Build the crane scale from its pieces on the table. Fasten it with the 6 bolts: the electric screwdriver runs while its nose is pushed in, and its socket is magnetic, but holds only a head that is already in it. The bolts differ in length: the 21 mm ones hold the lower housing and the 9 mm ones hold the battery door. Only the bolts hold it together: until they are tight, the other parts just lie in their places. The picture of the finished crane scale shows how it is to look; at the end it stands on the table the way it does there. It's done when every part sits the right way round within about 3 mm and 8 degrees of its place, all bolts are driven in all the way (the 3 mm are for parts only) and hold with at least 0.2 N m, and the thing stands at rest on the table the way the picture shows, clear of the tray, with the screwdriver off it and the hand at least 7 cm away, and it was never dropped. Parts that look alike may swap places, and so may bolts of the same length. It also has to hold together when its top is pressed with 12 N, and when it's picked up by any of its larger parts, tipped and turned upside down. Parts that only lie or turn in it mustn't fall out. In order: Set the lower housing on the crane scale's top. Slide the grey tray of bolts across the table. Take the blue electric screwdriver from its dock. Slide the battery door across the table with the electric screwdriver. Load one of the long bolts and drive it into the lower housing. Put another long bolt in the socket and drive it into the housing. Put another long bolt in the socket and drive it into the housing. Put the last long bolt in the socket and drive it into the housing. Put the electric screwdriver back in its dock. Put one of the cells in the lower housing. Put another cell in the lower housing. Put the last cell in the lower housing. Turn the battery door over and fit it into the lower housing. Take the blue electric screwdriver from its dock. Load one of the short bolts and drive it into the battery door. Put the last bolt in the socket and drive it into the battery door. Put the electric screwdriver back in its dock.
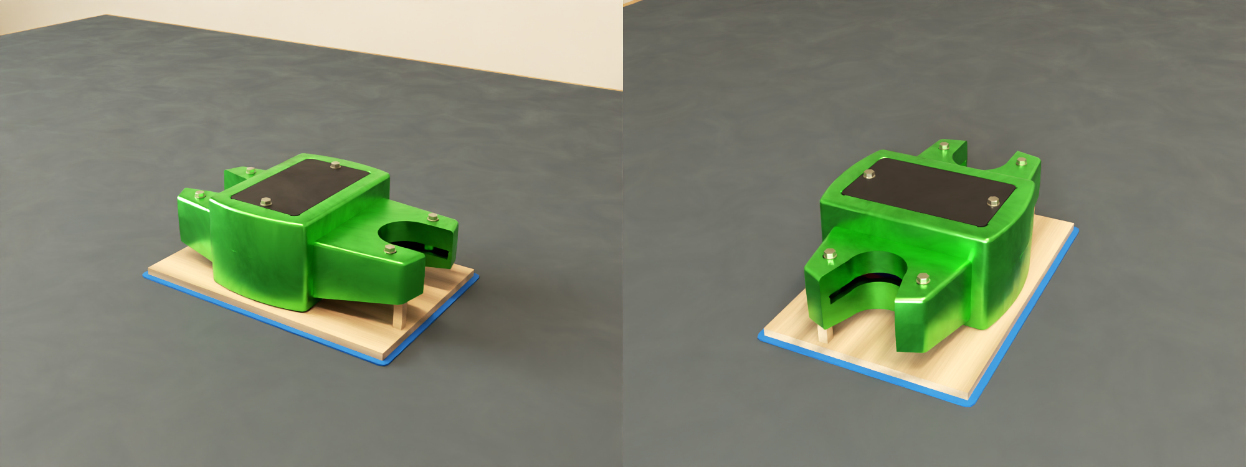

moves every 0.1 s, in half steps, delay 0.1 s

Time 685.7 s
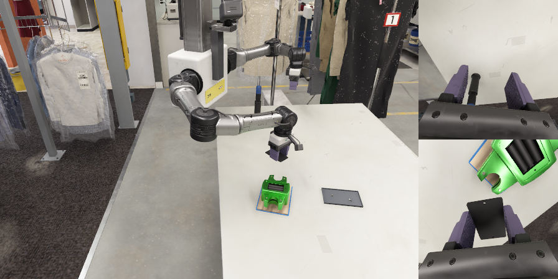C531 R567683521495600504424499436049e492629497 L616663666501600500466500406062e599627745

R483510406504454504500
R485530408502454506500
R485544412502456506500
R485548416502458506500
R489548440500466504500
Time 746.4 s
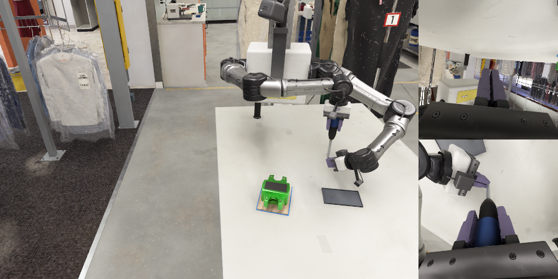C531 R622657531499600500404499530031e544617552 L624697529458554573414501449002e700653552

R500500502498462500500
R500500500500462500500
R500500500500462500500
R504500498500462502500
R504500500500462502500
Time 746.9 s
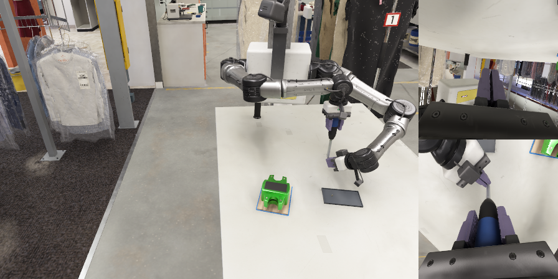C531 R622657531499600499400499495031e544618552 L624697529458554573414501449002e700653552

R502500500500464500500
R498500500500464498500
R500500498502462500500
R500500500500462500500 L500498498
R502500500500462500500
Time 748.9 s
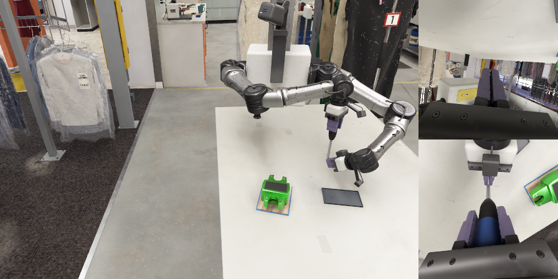C531 R623657530500600499428499430031e547631553 L624697529458554573414502449002e701654552

hold
hold
hold
hold
hold
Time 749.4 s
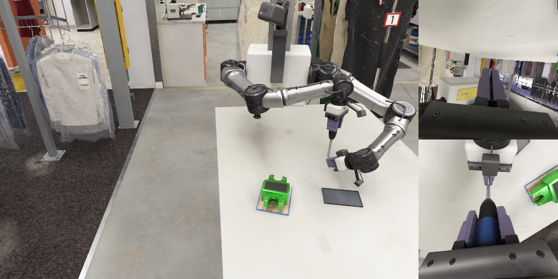C531 R623657530500600499428499430031e547630553 L624697529458553573414502449002e701654552

hold
hold
hold
L500500500500500500515
L500500500500500500511
hold
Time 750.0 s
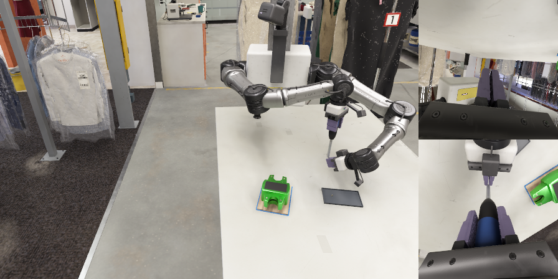C531 R623657530500600499428499430031e547630553 L624697529458553573414501449002e701654552

hold
hold
hold
hold
hold
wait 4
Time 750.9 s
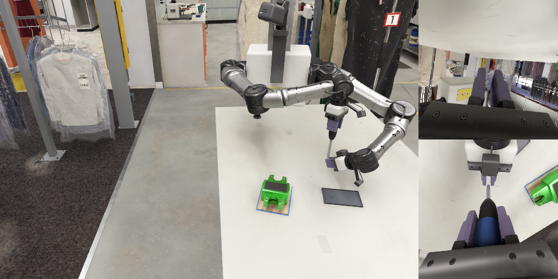C531 R623657530500600499428499430031e547630553 L624697529458553573414502449013e701654552

hold
hold
hold
hold
hold
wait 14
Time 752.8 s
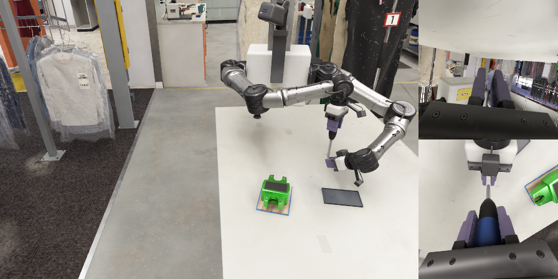C531 R623657530500600499428499430031e547630553 L624697529458553573414502449013e701654552

hold
hold
hold
hold
hold
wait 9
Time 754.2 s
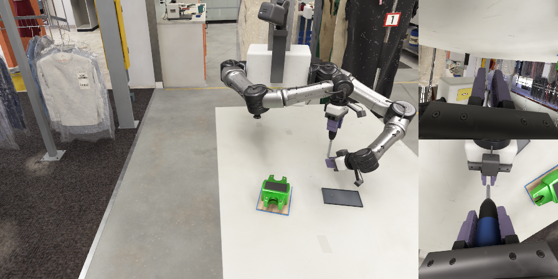C531 R623657530500600499428499430031e547630553 L624697529458553573414502449013e701654552

hold
hold
hold
hold
hold
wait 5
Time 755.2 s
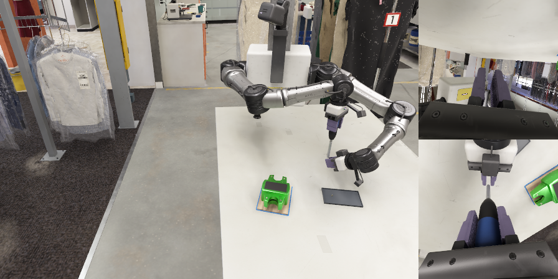C531 R623657530500600499428499430031e547630553 L624697529458553573414502449013e701654552

hold
hold
hold
hold
hold
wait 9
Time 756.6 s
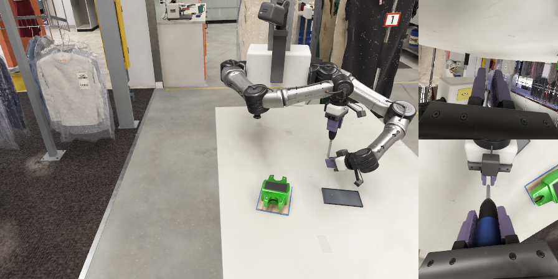C531 R623657530500600499428499430031e547630553 L624697529458553573414502449013e701654552

hold
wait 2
R498492498 L504500490500502500500
R494474498e494470500 L516500470498506500500
R478466490e476448498 L520500454494518498500e472496476
R448480475500498500500e446444493 L512502456488540496500
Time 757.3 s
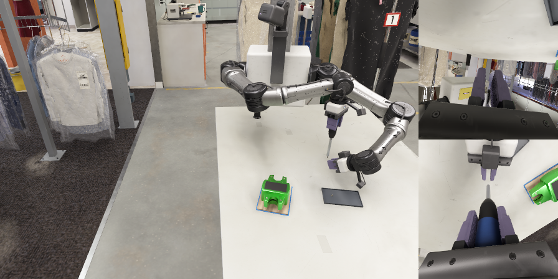C531 R622654530500600499428499430031e547628552 L626698525460554574412501452013e700655551

R420496465e420452491 L500500464482558494500
R404510463500498500500 L492506474480566494500e433484451
R404508467500498500500 L490504480480566496500e436460453
R410510465500496500500 L492506482480566500500e440446455
R410508461 L492504482480566502500e446438461
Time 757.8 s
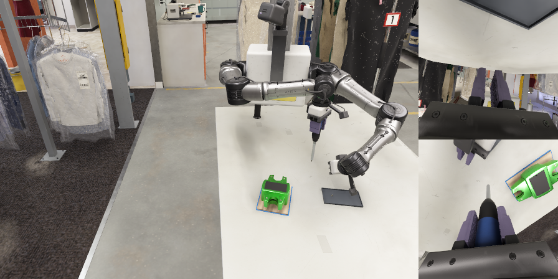C531 R600654521500600499430499429031e528620551 L626698518502567574400501502013e685650539

R408508461500498502500 L488504484480566504500e450434467
R406510461500498502500 L486504488480566506500e456438476
R406512463 L490504490482566508500
R406510461500498500500 L490504490482566512500
R406512463500496500500 L490506490484564514500e492484496
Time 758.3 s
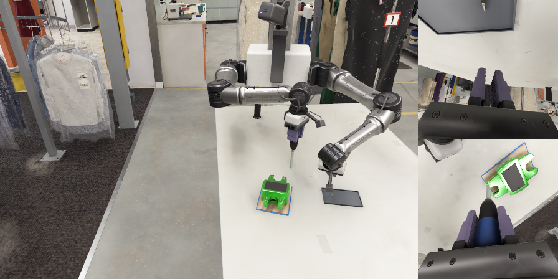C531 R576657511499600499431499427031e509622552 L623699514537579549419501559013e673635532

R406508463e442506515 L490502492486566516500
R406510461500498500500 L490502492488566516500
R420514463500498500500 L490502494490564518500
R452530473 L492504494492564518500
R484532484 L496504496496564520500
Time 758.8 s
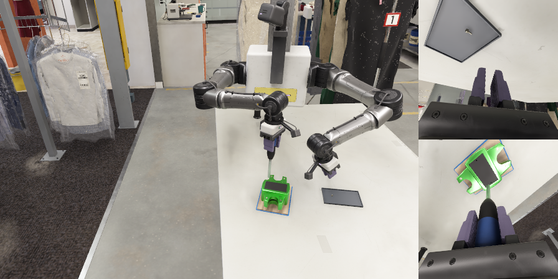C531 R553661502500600499433499425031e494625556 L620700512543589514466501594013e673632532

L496504496498564520500
R502504498 L496502496500564520500
L496502496502564520500
L498504496504564520500
L500504498506566520500
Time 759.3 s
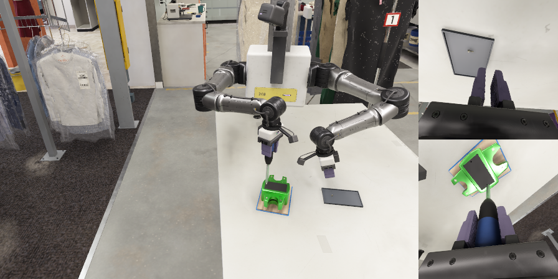C531 R552665500499600499433499425031e494628556 L619701511528596492524501597013e681632535

L502504496510566518500
L502504494512564516500
L502504494512564516500
L504502494514566516500
L506502494516566512500e516496510
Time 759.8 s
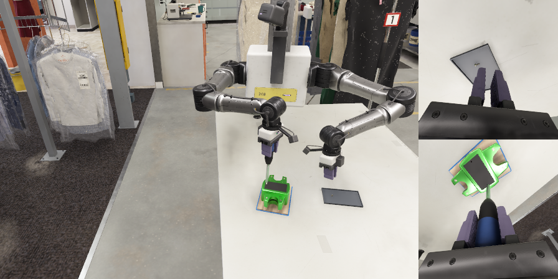C531 R552665500500600499433499425031e494628556 L620702510507599491575501566013e690633540

L506504492518566510500
L506506490520564508500
L506508488520564506500
L506508488520566504500
L508512486520566500500
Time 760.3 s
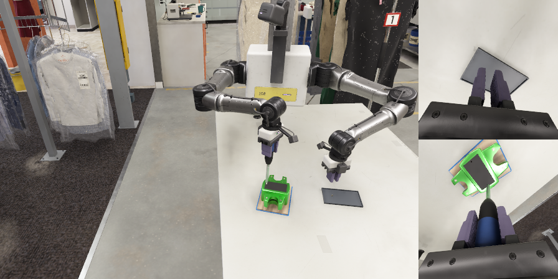C531 R552665500499600499433499425031e494628556 L622703508499600508599500513013e692634541

L506518486518562498500e470506482
L504530488514552498500
L504540490510538498500
L502546496506520498500
L500540498
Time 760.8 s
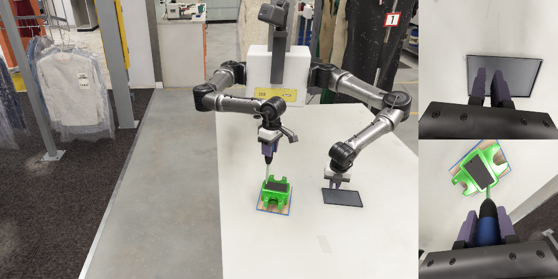C531 R552665500500600499433499425031e494628556 L624711505507598521595500468013e685637537

L500522500
hold
hold
hold
hold
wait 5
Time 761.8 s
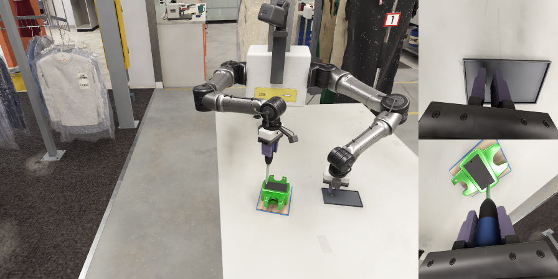C531 R552665500500600499433499425031e494628556 L624715505507598521594500467013e683640537

hold
hold
hold
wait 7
R500500502
R500502506
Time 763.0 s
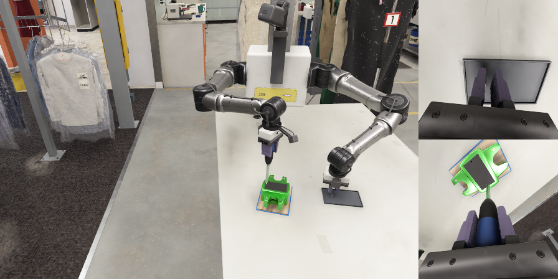C531 R552665500500600499433499425031e494628556 L624715505507598521594500467013e683640537

R500506506
R500508504
R498510502
R498508502
R500508500
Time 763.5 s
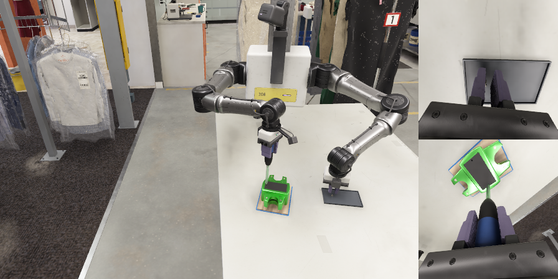C531 R552667502500600499433499425031e493629556 L624715505507598521594500467013e683640537

R500498500
hold
hold
R500500500
hold
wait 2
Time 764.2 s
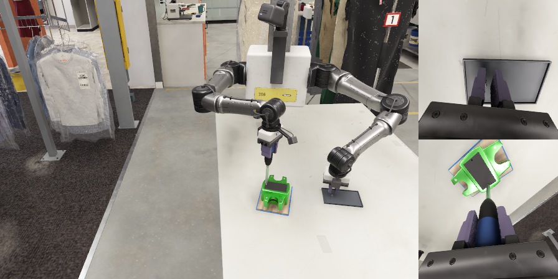C531 R552667502499600499433499425031e493629556 L624715505507598521594500467013e683640537

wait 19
R500500498
hold
R500502496
hold
R502500498
R502498502
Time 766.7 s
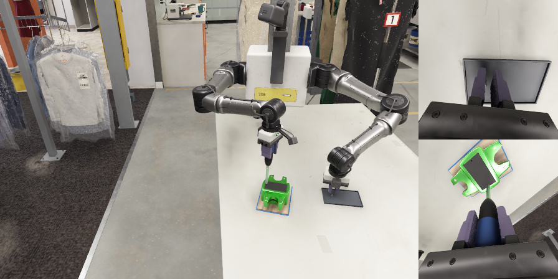C531 R552667501500600499433499425031e493630556 L624715505507598521594500467013e683640537

hold
R498500502
hold
R498502502
R498502500
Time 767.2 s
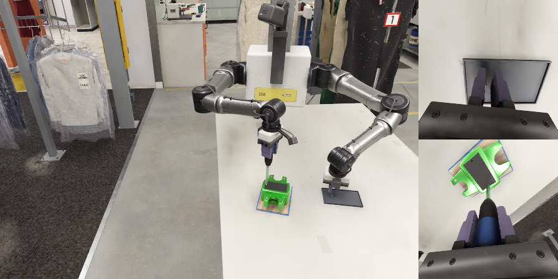C531 R552667501500600499433499425031e493630556 L624715505507598521594500467013e683640537

hold
R498500498
R498500498
R500502498
hold
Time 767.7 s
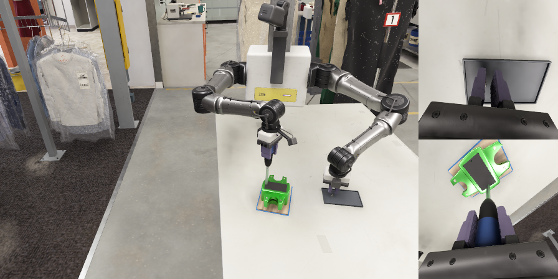C531 R552668501500600499433499425031e492630556 L624715505507598521594500467013e683640537

R500502500
hold
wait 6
R500500502
hold
hold
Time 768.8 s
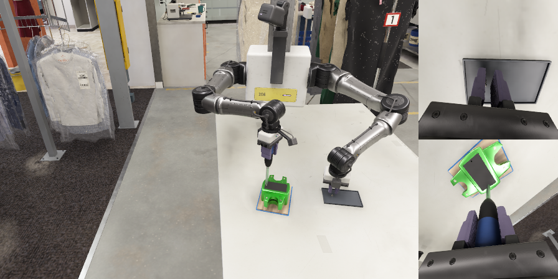C531 R552668501500600499433499425031e493630556 L624715505507598521594500467013e683640537

hold
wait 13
L500504500
L500508502
L498508502
L498508502
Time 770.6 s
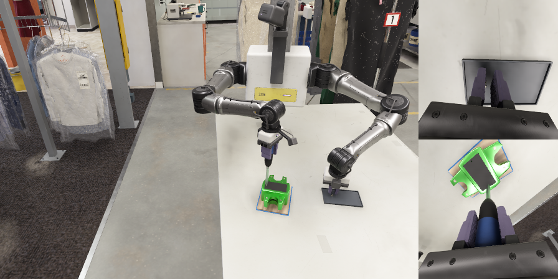C531 R552668501500600499433499425031e493630556 L624716505507598521594500467013e683640537

L500508502
L500510502
L500510502
L500510500
hold
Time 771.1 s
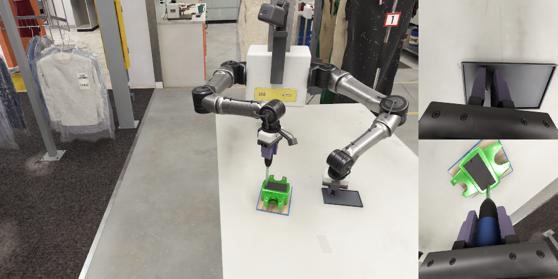C531 R552668501500600499433499425031e493630556 L624718505507598521594500467013e683641537

R500498500500500500500 L500500500
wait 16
R500500500
R500504500
R498508502
R498510502
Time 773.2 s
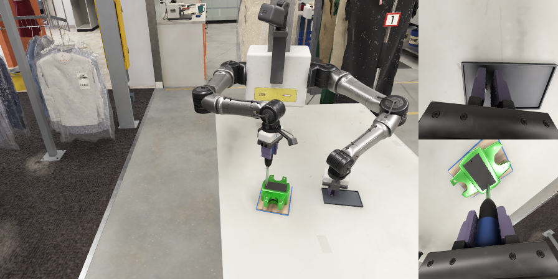C531 R552668501500600499433499425031e493630556 L624718505507598521594500467013e683641537

hold
R500508502
R500508504
hold
hold
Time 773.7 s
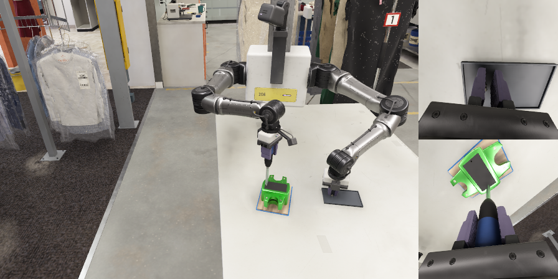C531 R552669502500600498433498425031e492631556 L624718505507598521594500467013e683641537

R498508502
hold
Re506532498
R500508502 L500500502500500500495
R500510502 L500500502
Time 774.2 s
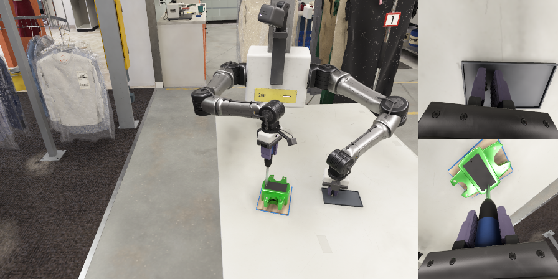C531 R552669501500600498433499425031e492633556 L623718505507598520594500467013e683642537

hold
L498502500500500500497
hold
L502500502500500500497
hold
